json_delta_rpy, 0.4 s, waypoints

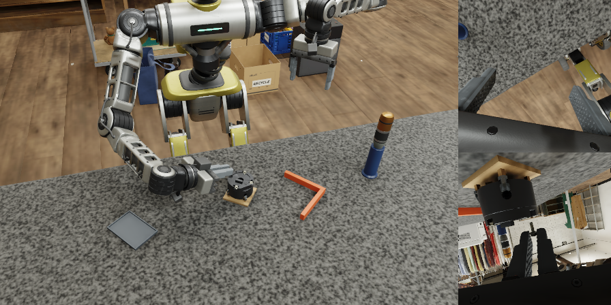R 443 -32 92, -35 87 -34, -93 -37 0, 8. L 314 249 268, 0 0 -100, -71 -71 0, 96. Base. Camera 1242 -236 842, -74 20 -64, 25 97 1

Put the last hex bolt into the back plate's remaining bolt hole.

{"right": {"position": {"x": -2.8, "y": 7.0, "z": -13.6}, "grip": 0.00}}
